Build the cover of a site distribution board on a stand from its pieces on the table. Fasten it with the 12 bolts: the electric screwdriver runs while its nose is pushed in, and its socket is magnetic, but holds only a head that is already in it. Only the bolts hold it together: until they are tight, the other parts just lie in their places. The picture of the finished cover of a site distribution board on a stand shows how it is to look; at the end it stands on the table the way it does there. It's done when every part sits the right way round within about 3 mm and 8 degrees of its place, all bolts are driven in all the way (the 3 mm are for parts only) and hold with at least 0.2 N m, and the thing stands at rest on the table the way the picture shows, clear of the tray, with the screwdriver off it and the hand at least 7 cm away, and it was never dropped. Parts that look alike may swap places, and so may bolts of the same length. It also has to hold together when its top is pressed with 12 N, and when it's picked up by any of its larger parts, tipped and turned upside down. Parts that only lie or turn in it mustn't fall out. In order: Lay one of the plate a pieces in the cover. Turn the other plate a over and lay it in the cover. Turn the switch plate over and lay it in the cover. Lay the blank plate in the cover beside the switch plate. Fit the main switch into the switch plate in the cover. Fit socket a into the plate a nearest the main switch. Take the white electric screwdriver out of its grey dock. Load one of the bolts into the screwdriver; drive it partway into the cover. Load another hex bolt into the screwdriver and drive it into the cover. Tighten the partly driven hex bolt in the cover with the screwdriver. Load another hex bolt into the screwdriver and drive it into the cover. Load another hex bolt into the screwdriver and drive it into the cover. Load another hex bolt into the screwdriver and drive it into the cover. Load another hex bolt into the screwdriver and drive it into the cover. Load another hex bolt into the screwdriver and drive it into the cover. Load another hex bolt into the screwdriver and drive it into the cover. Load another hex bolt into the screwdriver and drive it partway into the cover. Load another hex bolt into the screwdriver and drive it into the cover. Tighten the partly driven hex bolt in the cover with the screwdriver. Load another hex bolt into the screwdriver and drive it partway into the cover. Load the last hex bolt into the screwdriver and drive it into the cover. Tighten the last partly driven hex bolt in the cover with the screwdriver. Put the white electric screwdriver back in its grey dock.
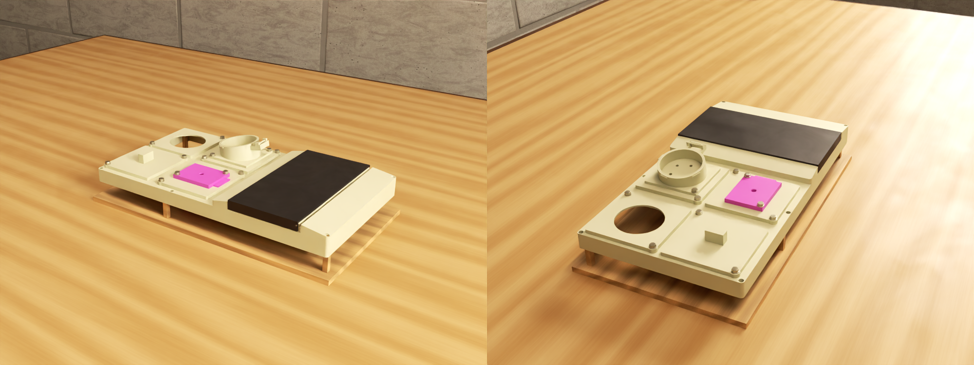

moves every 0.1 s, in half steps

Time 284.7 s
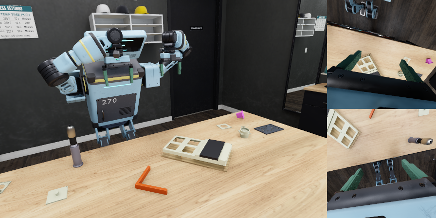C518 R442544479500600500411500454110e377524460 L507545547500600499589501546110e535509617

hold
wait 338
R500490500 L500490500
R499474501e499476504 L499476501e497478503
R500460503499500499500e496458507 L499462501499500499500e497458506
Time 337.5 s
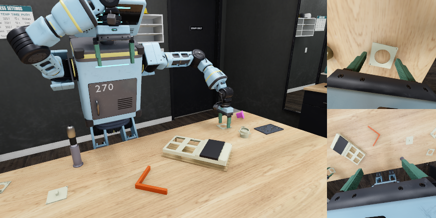C518 R454516429500600500411500454110e386496416 L592633544500600500469500595081e552525585

L499514501
hold
L500502503
L501502501
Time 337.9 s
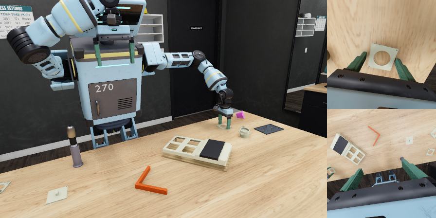C518 R454516429500600500411500454110e386496416 L592634544500600500469500595081e552527584

hold
hold
L500500500500500500475
hold
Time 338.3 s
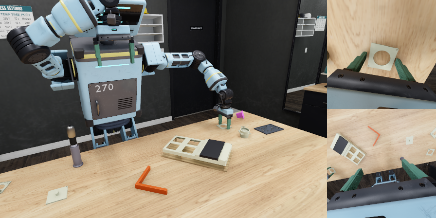C518 R454516429500600500411500454110e386496416 L592635544500600500469500595079e552527584

hold
hold
hold
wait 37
R496504499500500500473 L500496500
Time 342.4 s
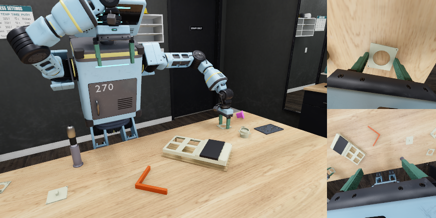C518 R454516429500600500411500454108e386496416 L592635544500600500469500595069e552527584

R480516498e473498494 L499478501
R462532494500502500500e446494491 L494454500
R440548494500504500500e418488489 L484430493500494500500
R425562493500504500500e406502486 L471422484500490500500
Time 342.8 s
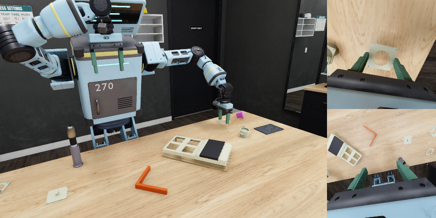C518 R444525428500600500410500456083e375495415 L590624544500600500467500594069e551520587

R419564493501506501500 L457424473501486501500
R421552494501506499500 L455424461500482500500
R419564490 L440446453500478503500
R418564489500504500500e407540500 L434458444499478501500
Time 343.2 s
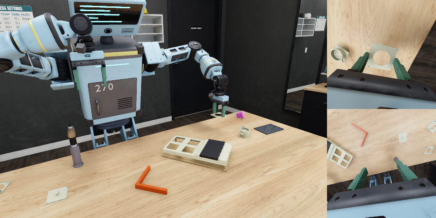C518 R427538426501600500409501459083e356503412 L578610535500600500454500589069e548512591

R418562489500506500500 L426474439500478500500
R419562490500506500500 L420488436500478500500
R418568489501504501500 L417502436501478501500
R417566486499504501500 L421502438501478501500
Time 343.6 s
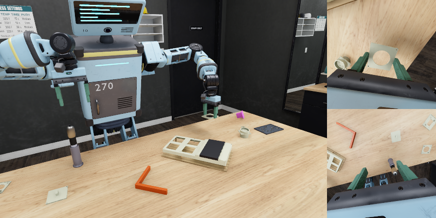C518 R409552424501600500407501462083e336512415 L561607521499600501440499580069e550515589

R417564486499506501500 L419500441500478500500
R419562490500506500500 L417496442499478501500
R416562493501504501500 L419496441499478501500
R413562493501504501500 L420498439500478500500
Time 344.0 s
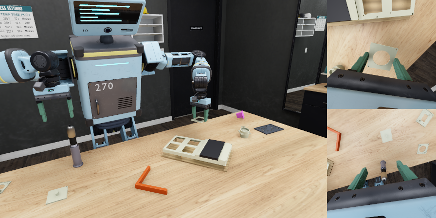C518 R391566422500600500406500466083e317520424 L543607509499600500428499569069e553526582

R411560490500506500500 L418500435500478500500
R411558490 L418504435501478501500e514582429
R413560490500504500500 L419508438501478501500
R416564490500506500500 L419514441500478500500
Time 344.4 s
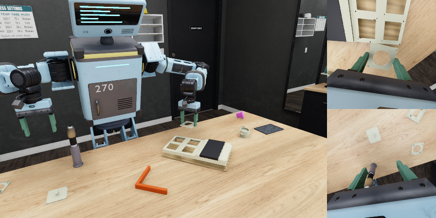C518 R372579420501600500405501469083e299525440 L526608495498600501417498556069e556543568

R418562492499506501500 L424524443500480500500
R416566493499504501500 L433540449500482500500
R420564491500504500500 L458548463500486500500
R422564490500506500500e472500556 L478552480500492500500
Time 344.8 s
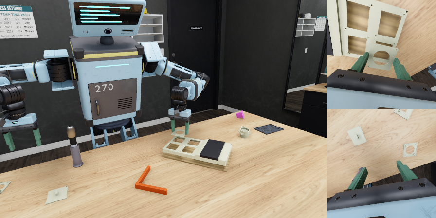C518 R354594418501600500404501473083e289524455 L514616485498600501411498546069e553558553

R422564487500506500500 L491546492
R417566486500506500500 L496536499
R415564486 L499518499
R416566487499504501500e490498529 L499508501
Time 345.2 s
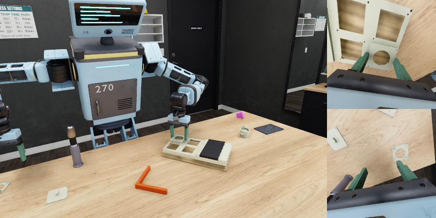C518 R336608415501600501403501476083e286523464 L513623485498600501411498546069e551563552

R418568489499506501500
R420568489
R427568490500504500500
R443562491500504500500
